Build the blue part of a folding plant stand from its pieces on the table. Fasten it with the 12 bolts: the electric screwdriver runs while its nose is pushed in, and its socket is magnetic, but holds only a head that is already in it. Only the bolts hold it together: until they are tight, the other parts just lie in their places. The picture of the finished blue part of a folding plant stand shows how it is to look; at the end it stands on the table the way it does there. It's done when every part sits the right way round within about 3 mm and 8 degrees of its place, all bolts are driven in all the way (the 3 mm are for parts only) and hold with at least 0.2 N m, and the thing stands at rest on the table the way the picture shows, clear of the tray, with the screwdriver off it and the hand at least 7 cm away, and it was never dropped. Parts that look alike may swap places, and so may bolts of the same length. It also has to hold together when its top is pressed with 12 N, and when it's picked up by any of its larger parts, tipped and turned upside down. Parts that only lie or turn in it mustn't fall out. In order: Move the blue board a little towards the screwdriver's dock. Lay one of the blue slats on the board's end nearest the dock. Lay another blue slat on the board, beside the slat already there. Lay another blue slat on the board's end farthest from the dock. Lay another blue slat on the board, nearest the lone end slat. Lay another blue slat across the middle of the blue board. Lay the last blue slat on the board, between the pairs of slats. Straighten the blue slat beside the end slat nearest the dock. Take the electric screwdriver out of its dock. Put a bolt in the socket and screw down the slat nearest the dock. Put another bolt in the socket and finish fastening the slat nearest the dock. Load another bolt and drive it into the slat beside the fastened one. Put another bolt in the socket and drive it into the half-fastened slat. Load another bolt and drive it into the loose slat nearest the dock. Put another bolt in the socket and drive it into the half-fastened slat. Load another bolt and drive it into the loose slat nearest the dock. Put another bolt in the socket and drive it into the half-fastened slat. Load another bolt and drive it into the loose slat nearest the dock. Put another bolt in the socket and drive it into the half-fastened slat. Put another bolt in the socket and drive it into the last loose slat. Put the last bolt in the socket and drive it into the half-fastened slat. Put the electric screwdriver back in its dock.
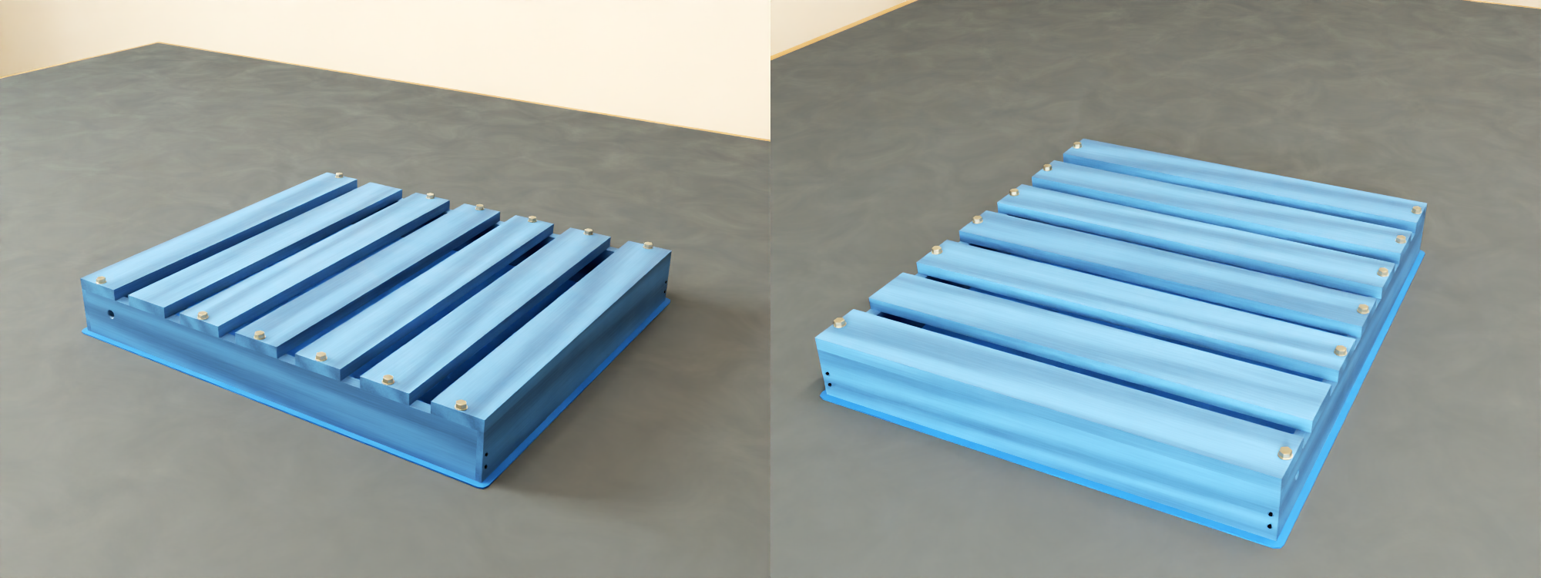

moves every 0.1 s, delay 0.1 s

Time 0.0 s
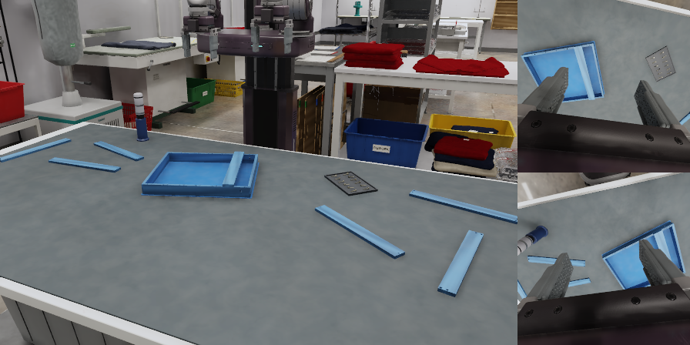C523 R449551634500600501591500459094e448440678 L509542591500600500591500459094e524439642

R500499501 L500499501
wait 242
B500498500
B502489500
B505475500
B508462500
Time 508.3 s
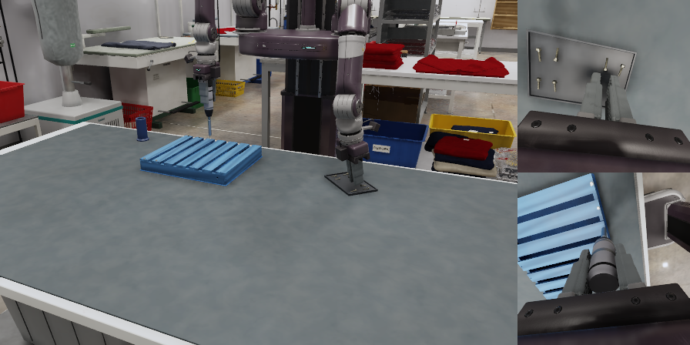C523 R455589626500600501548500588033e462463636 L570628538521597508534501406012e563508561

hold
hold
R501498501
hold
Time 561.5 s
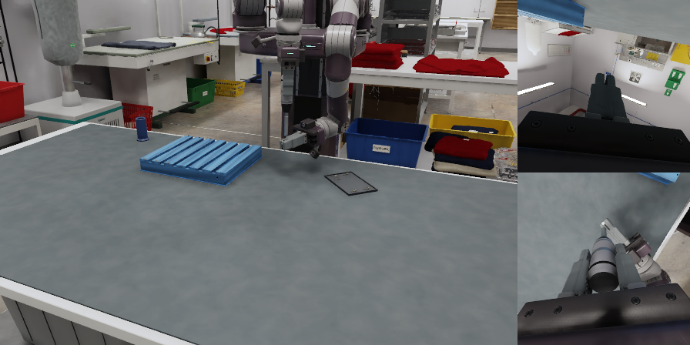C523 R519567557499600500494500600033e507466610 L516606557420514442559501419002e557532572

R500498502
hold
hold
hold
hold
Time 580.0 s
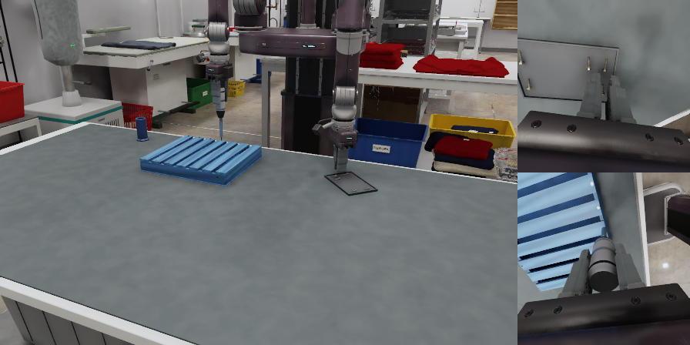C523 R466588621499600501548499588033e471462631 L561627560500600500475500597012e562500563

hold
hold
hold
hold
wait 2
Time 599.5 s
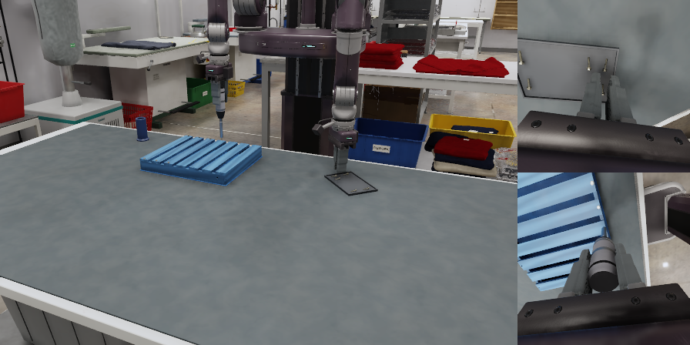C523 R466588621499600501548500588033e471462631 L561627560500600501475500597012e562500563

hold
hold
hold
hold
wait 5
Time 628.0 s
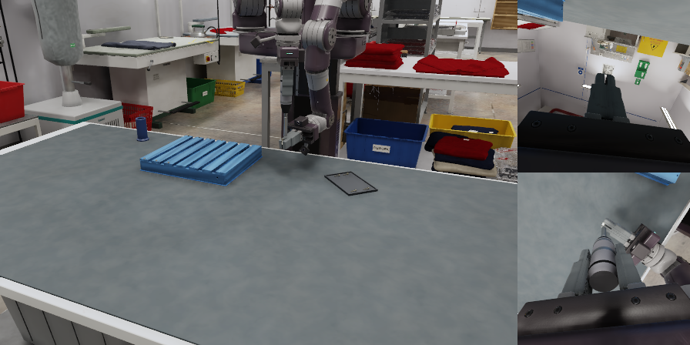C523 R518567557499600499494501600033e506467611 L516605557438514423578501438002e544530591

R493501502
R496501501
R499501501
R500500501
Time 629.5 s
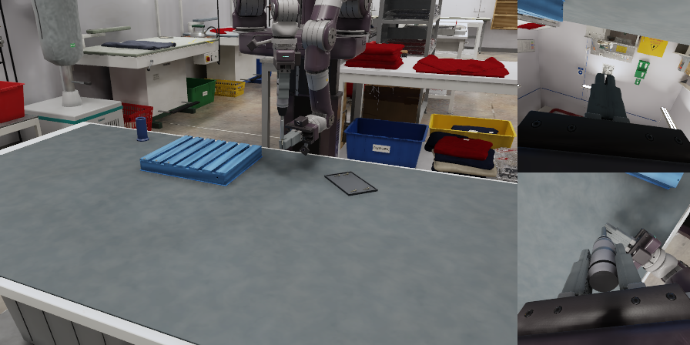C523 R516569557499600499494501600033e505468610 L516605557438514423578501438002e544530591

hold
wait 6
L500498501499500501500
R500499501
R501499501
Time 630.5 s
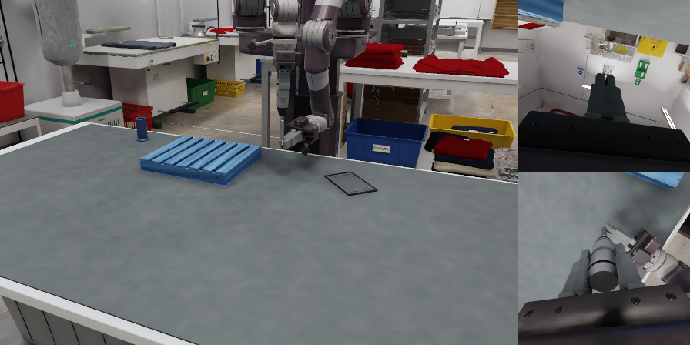C523 R516569557499600499494501600033e505468610 L516605557438514423578501438002e545530591

hold
R501499501500501500500
R499499502500508500500
R498499502500516500500
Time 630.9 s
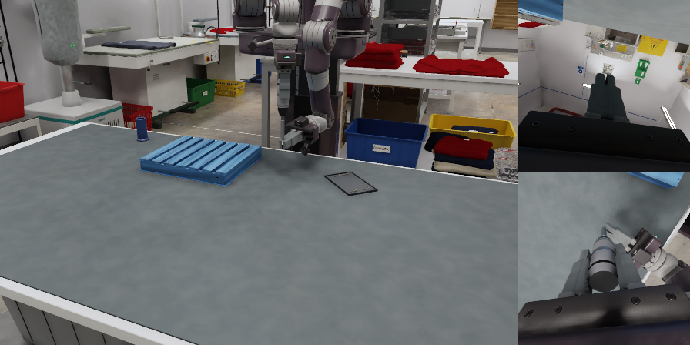C523 R516569557499600499497501600033e506468610 L516605557438513422578501438002e545530591

R499498501500521500500
R499498501500522500500
R499498502500521500500
R499498502500521500500
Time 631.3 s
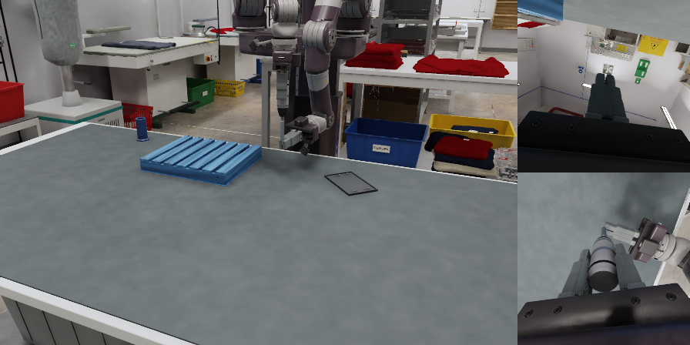C523 R516570557499600499528501596033e505468610 L516605557438513423578501438001e545530591

R500498502501521501500
R500498502501521501500
R500498502500521500500 L500500501
R499498502500521500500
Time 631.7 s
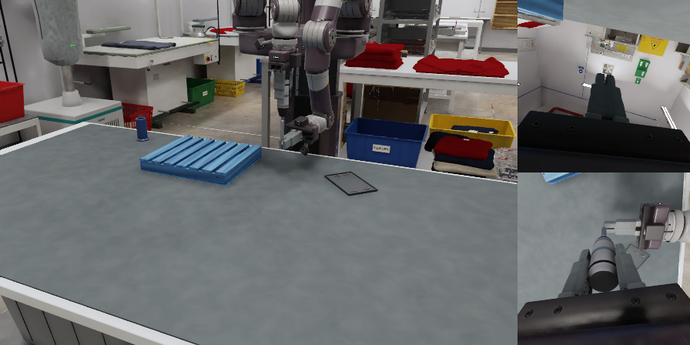C523 R516570557499600500558501582033e505468610 L516605557438513423578501438001e545530591

R500497502501521500500
R500497502500521500500
R500498502500521500500
R500497501501521500500
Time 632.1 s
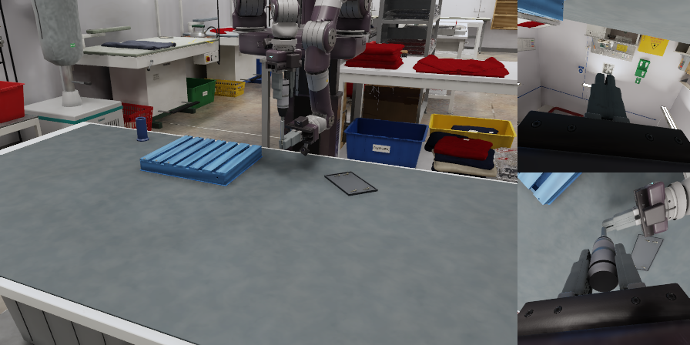C523 R516570557499600500581501559033e505468610 L516605557438513423578501438001e545531591

R500497502501521500500
R500498502500520500500
R500498502500508500500
R500497502500495500500
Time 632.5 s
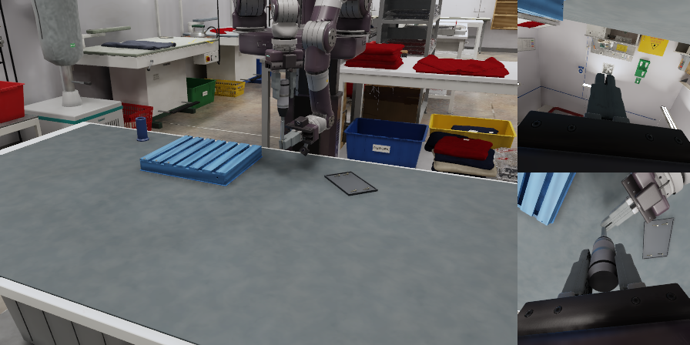C523 R516570557499600500595501532033e505468610 L516605557438513423578501438002e545531591

R500497502500493500500
hold
R500498501501499500500
hold
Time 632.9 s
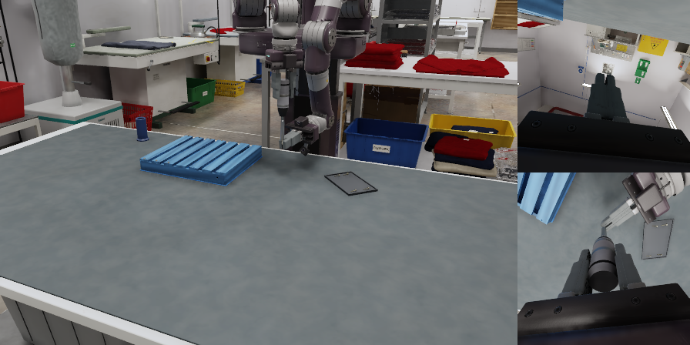C523 R516570557499600500592501539033e506468610 L516605557438513422578501438002e545531591

hold
R499497502
hold
hold
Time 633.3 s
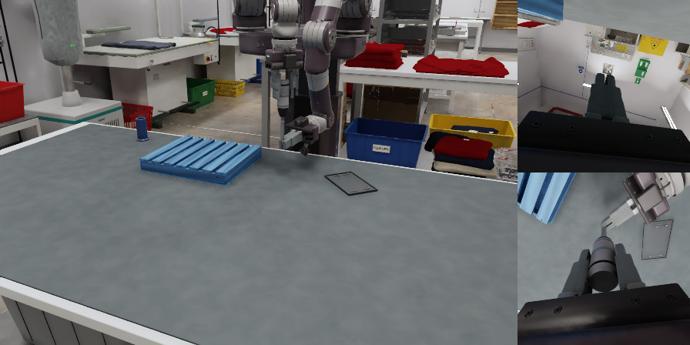C523 R516570557499600500592500539033e505468610 L516605557438513423578501438002e545531591

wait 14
L500500501500500499514
L500500501500500499510
hold
hold
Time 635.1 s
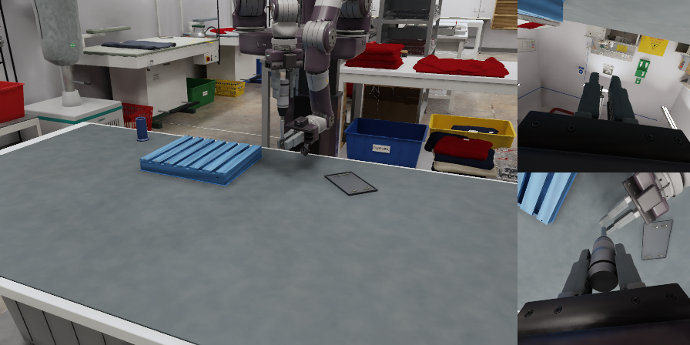C523 R516569557499600501592500539033e505468610 L516605557438514423578500438016e545530591

hold
L500499501500500500506
hold
R500497502 L500499502
R500496502 L501498503
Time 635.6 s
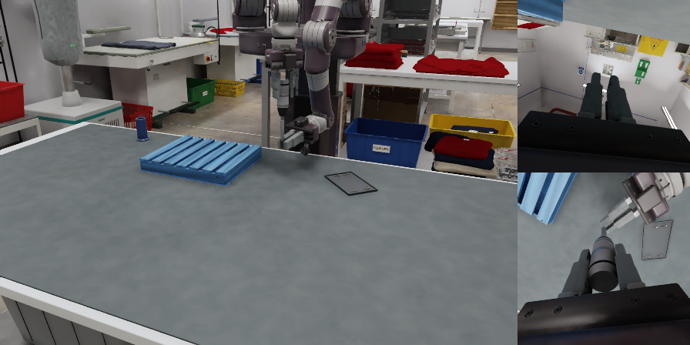C523 R516569557499600501592500539033e505468610 L516605557438514423578500438012e545530591

R500493501 L503498505
R499491501 L505498506501500500500
R497489502499499500500 L506499506502499501500
R493489504500496500500 L508500505504498502500
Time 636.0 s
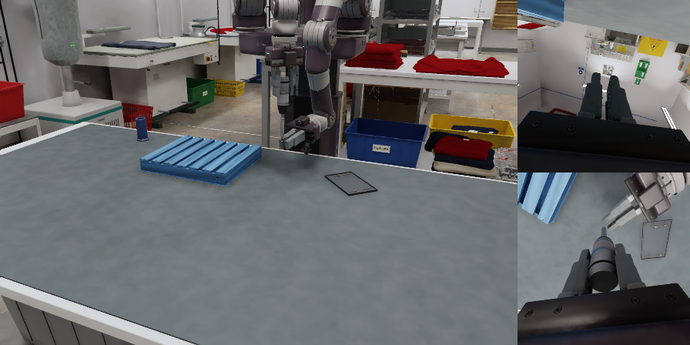C523 R516567557499600501592500539033e505466611 L518605559438515423578501438012e545530592

R485490506500493500500 L511501502509496502500
R476491507500490500500 L513502498513494503500
R467493509500486500500 L515504494516491505500
R461496510500484501500 L517505491519489506500
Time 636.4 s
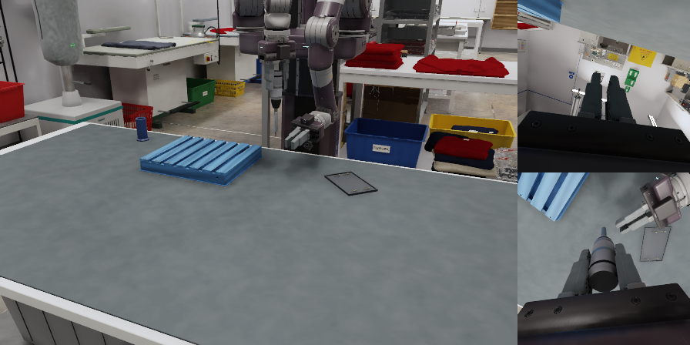C523 R508563560499600500586500551033e499462614 L523606558443524421582514445012e547525589

R456500509500484501500 L517505490520488506500
R454504507501485501500 L517505490520487507500
R453508505501488501500 L517506490520486507500
R452511502500490500500 L518506490520485507500
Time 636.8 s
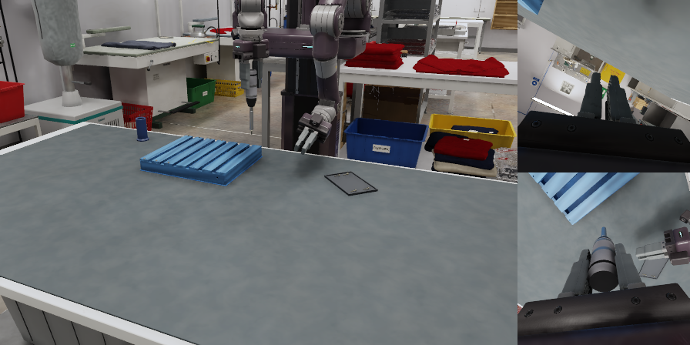C523 R488564563499600501572500570033e488461614 L531609554455544422588537469012e550516584

R452512500499491500500 L518506490520484507500
R452513499499492501500 L518506491519483507500
R452513499500492501500 L518505491518482507500
R452513499500492501500 L518504491518482507500
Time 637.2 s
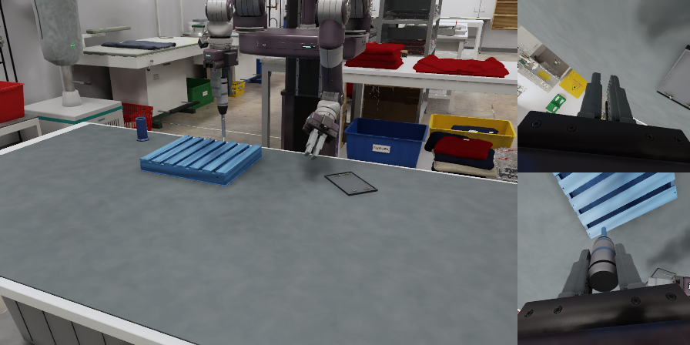C523 R467571562499600501561500579033e476467612 L539612549467562428586551505012e554508579

R453513499499493501500 L518505492518481507500
R456513500499493501500 L517505492518480506500
R463513500500494501500 L517504492517480506500
R472513499500495501500 L517504493516480506500
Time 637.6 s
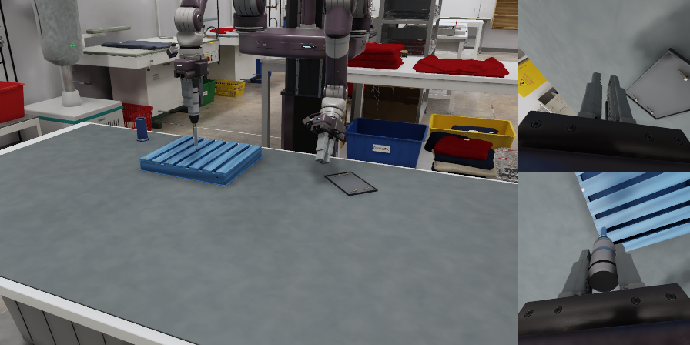C523 R447577562499600501552500586033e465475611 L547615544480577440573553544012e558501575

R481513500 L517504493515480506500
R489512501499498500500 L516503493515480505500
R495510501 L516503493514480505500
R499508500 L515503493514480505500
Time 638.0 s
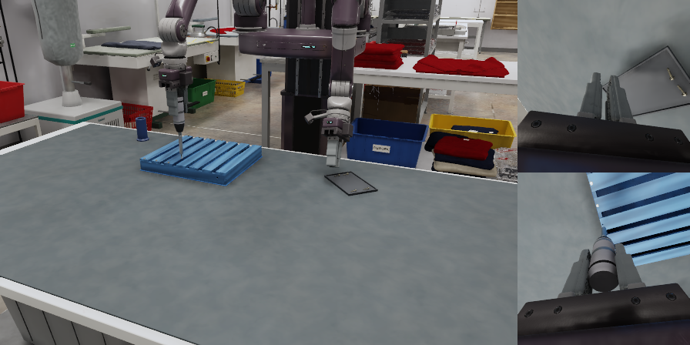C523 R439584562499600500548500588033e461481610 L554617541489589455550544575012e562497572

R500505501 L515503493514479504500
L515503493513479503500
R501500502 L515503494513479503500
L515502494513479502500
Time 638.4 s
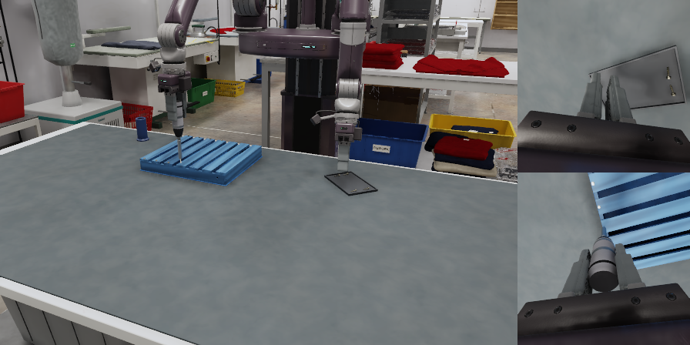C523 R439586561499600500548501588033e461482609 L561619537495596472519529594012e567496569

L515502494513479502500
R500498501 L514503494512480501500
L514504495510481500500
L512505496509483500500
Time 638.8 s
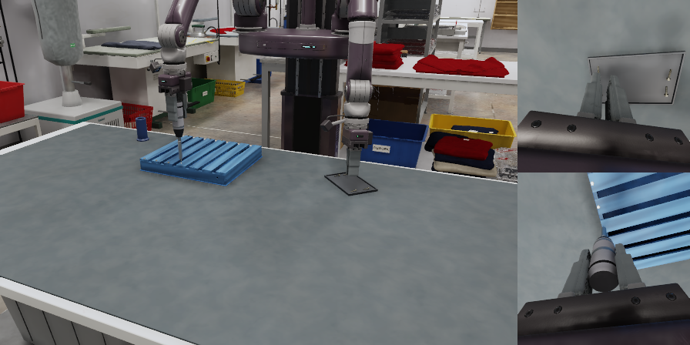C523 R439586562499600500548501588033e461482609 L567621534499599490487510599012e571499565

L509506497507487500500
L506508498505491500500
L503509500503495500500
L501508500501498500500
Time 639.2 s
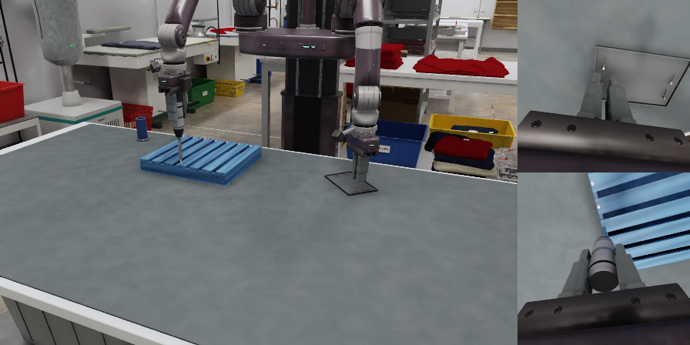C523 R439586561499600500548501588033e461482609 L570625533500600500469500595012e573505564

L500505501
L500502500
hold
hold
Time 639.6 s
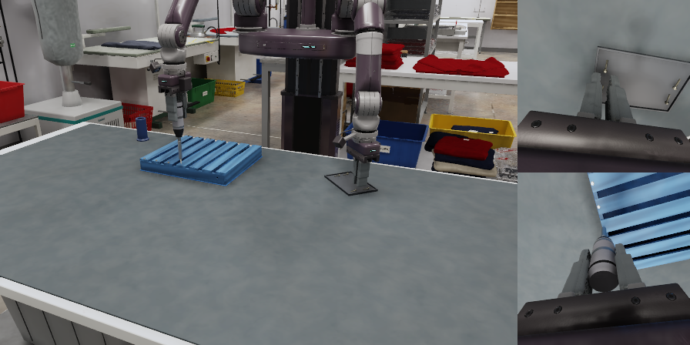C523 R439586561499600500548501588033e461482609 L571627533500600501469499595012e573507564

hold
hold
hold
hold
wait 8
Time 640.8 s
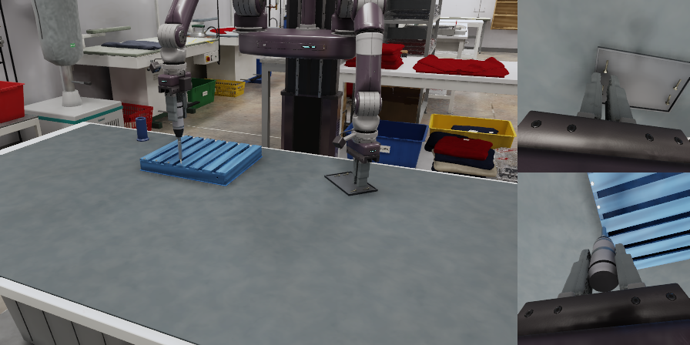C523 R439586561499600500548501588033e461482609 L571627532500600501469499595012e573507564

hold
hold
hold
R500500500
R500501500
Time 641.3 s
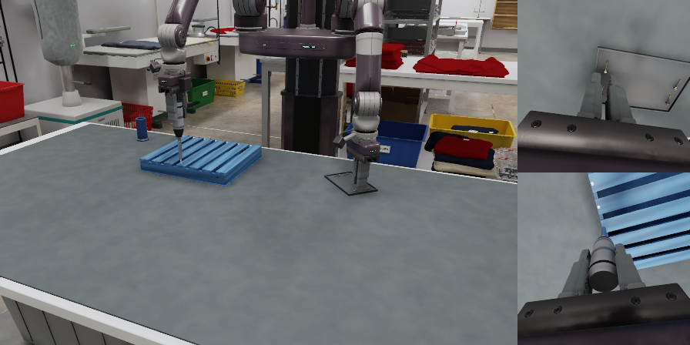C523 R439586561499600500548501588033e461483609 L571627532500600501469499595012e573507564

R500501501
R500500501
hold
hold
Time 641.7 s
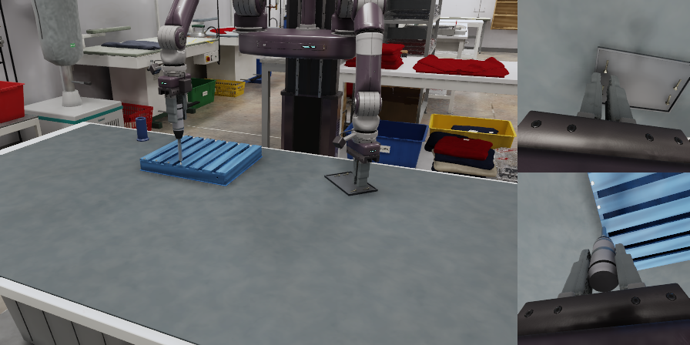C523 R439587561499600500548501588033e461483609 L571627532500600501469499595012e573507564

R501498502
R501498503
R501499503
R500499503
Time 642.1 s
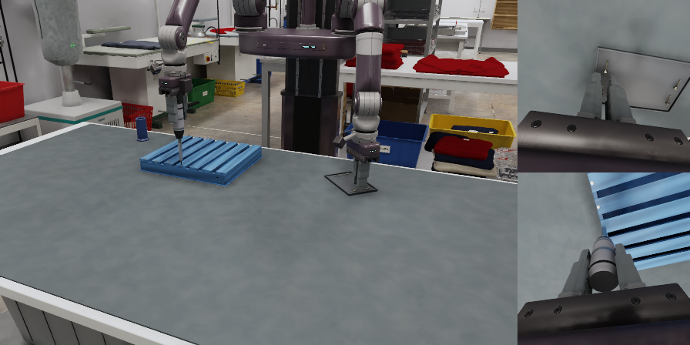C523 R439587562499600500548501588033e461483609 L571627532500600501469499595012e573507564

R499499503
R499499502
R499499501
R499499500
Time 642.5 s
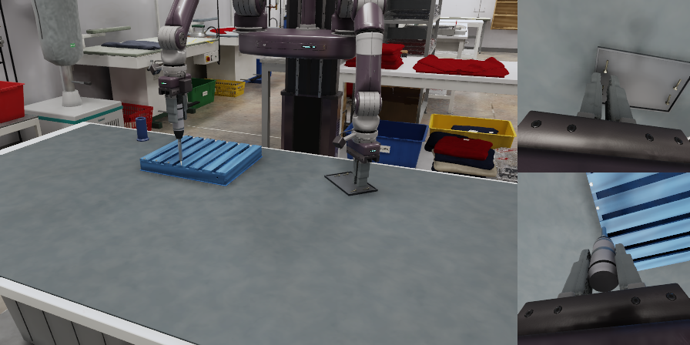C523 R439588562499600500548501588033e460483609 L571627532500600501469499595012e573507564

hold
R501499500
R502499500
R502499500
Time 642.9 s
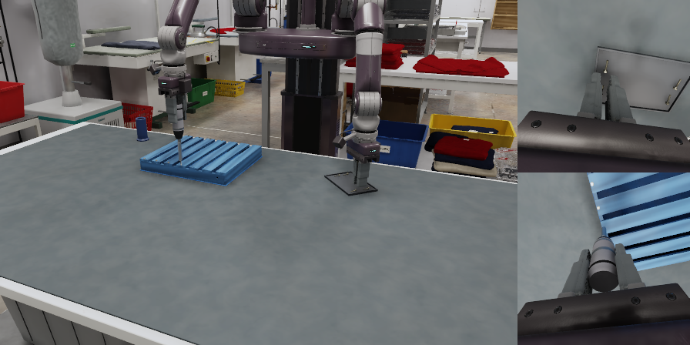C523 R439588562499600500548501588033e461483609 L571627532500600501469499595012e573507564

R502499500
hold
R500499502500500500500
R499499502
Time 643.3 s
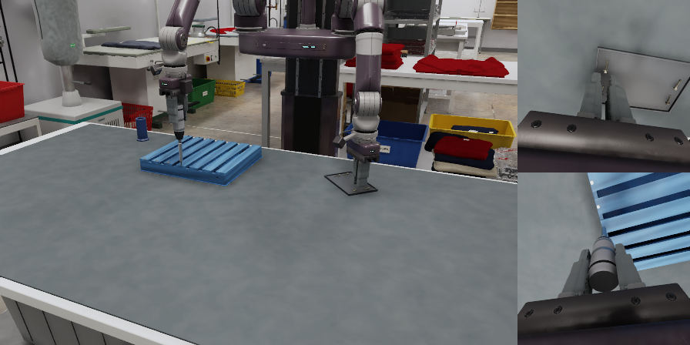C523 R439588561498600500548501588033e461484609 L571627532500600501469499595012e573507564

R499499502
hold
hold
hold
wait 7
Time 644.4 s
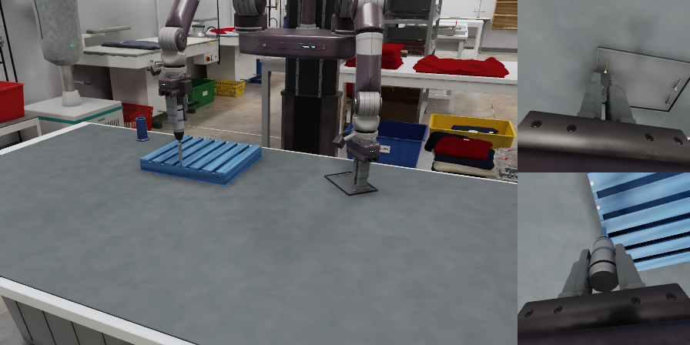C523 R439588561499600500548501588033e461484609 L571627532500600501469499595012e573507564

hold
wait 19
L500499501500500500495
R500500501 L498499501
R500501501 L496500500
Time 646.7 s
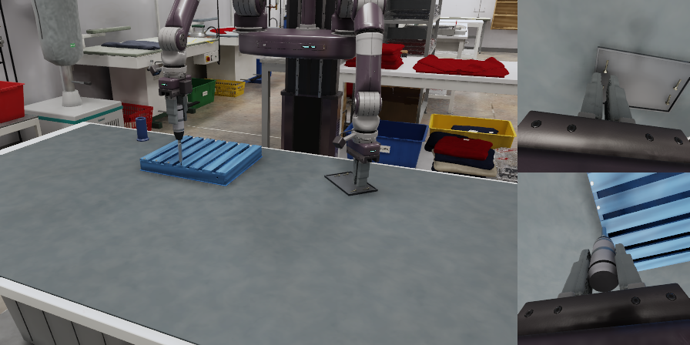C523 R439589561499600500548501588033e461484609 L570627532500600501469499595004e573507564

R500502501 L492501498
R500504502 L488501497499500500500
R500505502 L487502497
R500504502 L489503498
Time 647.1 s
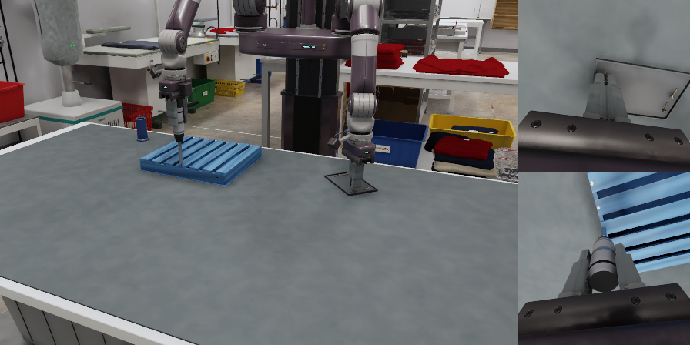C523 R439590561499600500548501588033e460486608 L566628531500600500469500595004e569509564

R500505502 L492504499500499500500
L496504500
L499503500
R500503502 L500502500
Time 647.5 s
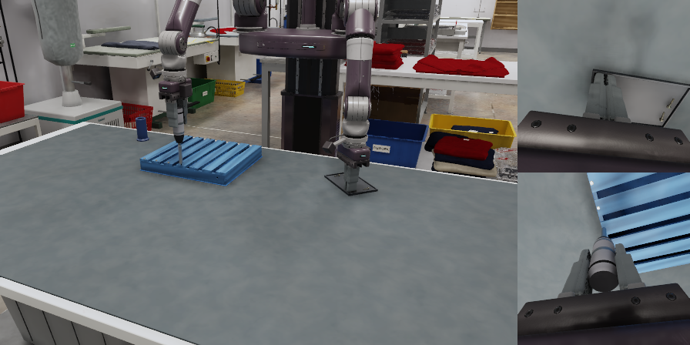C523 R439591561499600500548501588033e460486608 L564630530500600500468500595004e568512564

L502501502
L504499502
R500503502 L505499502
L505499503
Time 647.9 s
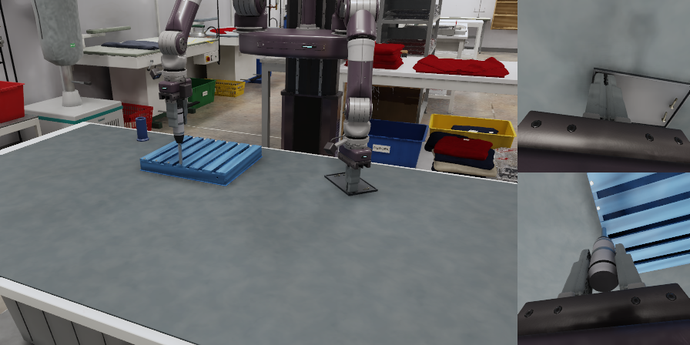C523 R439591561499600500548501588033e460486608 L565631531500600500468500595004e569512564

R500504502 L504499503
L503499502
L501498501
hold
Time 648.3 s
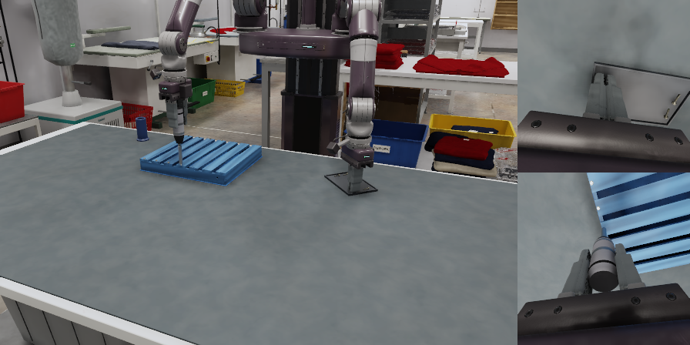C523 R439591561499600500548501588033e460487608 L567631531500600500468500595004e570512564

L500497501
L500496501500500499508
R500503502 L503495502
L506495503
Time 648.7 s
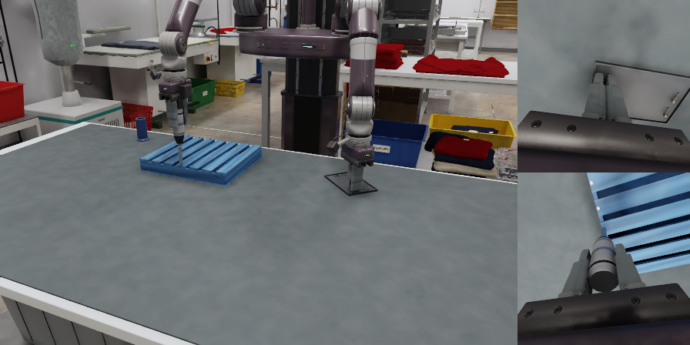C523 R439591561499600500548500588033e460487608 L567629532501600500468500595012e570510564

L509495504
R500504502 L511495504
L510497504
L506498503
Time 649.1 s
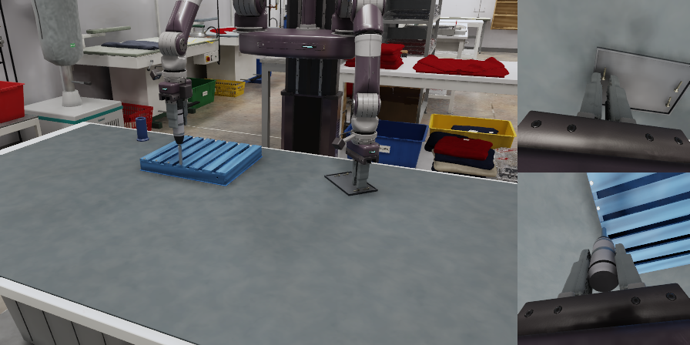C523 R439591561499600500548501588033e460487608 L572628533500600500468500595012e573508564

L503498502
hold
hold
hold
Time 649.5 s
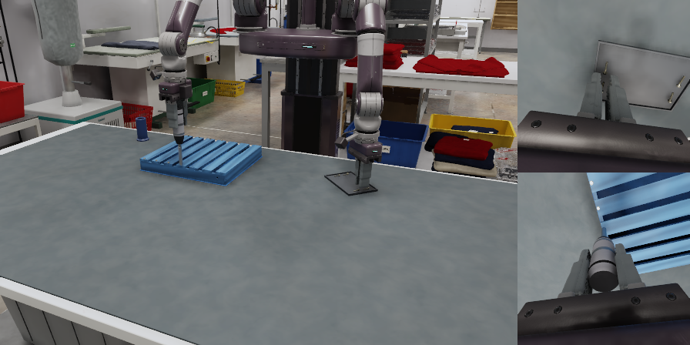C523 R439592561499600500548500588033e460487608 L572628533501600500468500595012e574507564

hold
R500503502
hold
R500504502
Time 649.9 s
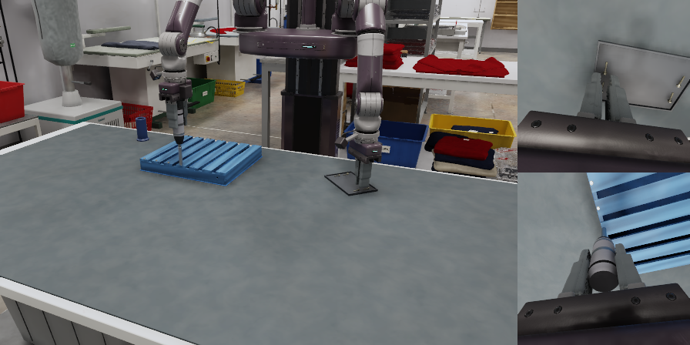C523 R439592561499600500548501588033e460487608 L572628533501600500468500595012e574508564

hold
hold
hold
hold
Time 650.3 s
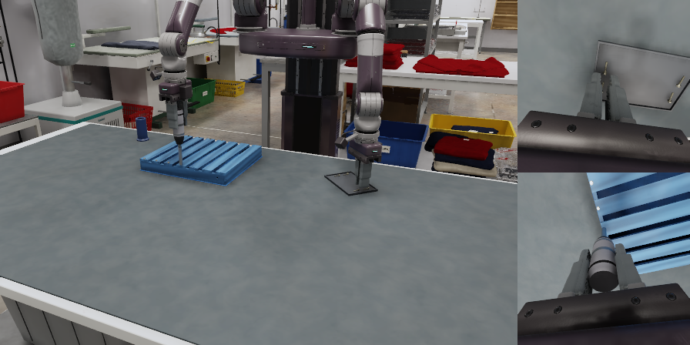C523 R439592561499600500548501588033e460487608 L572628533501600500468500595012e574508564

hold
hold
R500503502
hold
